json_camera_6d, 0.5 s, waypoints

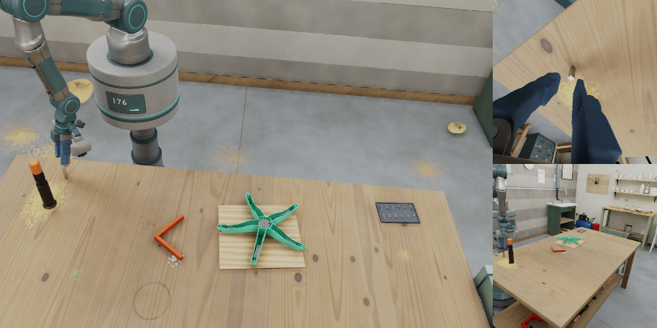R -673 -14 1656, -23 80 56, 65 55 -52, 26. Base. Camera 1283, 6 -71 -70
{"arm": {"position": [-0.673, -0.014, 1.656], "rotation": [0.723, -0.240, 0.647, 0.650, 0.552, -0.522], "gripper": 0.026}, "base": [0.000, 0.000, 0.000]}

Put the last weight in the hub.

{"arm": {"position": [-0.673, -0.001, 1.660], "rotation": [0.892, 0.010, 0.453, 0.331, 0.667, -0.667], "gripper": 0.026}, "base": [0.000, -0.001, 0.000]}
